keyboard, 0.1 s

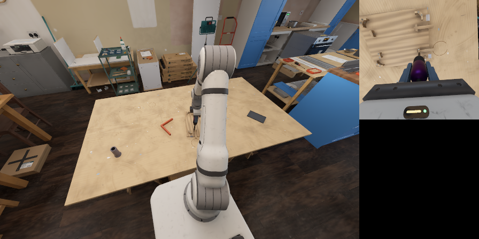R 120 658 602, 4 100 0, 0 0 -100, 35. Base. Head -19 48. Camera 824, 0 74 67, 100 0 0

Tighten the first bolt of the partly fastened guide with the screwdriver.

> x35
